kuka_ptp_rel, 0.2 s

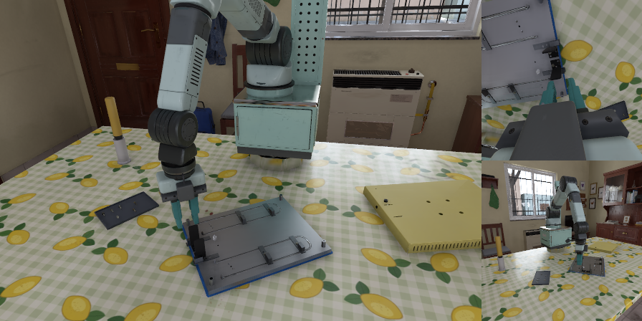R joints 11 53 -1 100 1 27 -49, 485 -129 837, 0 0 -100, 60 -80 0, 26. Camera 1001 154 1282, -85 -25 -46, -26 96 -4

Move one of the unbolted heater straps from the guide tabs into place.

PTP_REL {A1 -0.07, A2 1.62, A3 0.06, A4 -0.33, A5 -0.02, A6 -1.29, A7 0.12}
